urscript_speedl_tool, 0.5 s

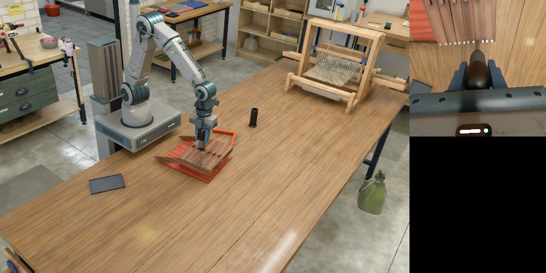R 27 879 1303, -2 100 -4, 87 0 -50, 34. Base. Camera 1863, 2 55 83, 100 -4 0

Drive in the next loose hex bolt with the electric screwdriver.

speedl(in_tool([0.007, -0.002, -0.017, -0.01, -0.05, 0.01]), a=5)
rq_move(199)
set_base([0.000, 0.000, 0.000])
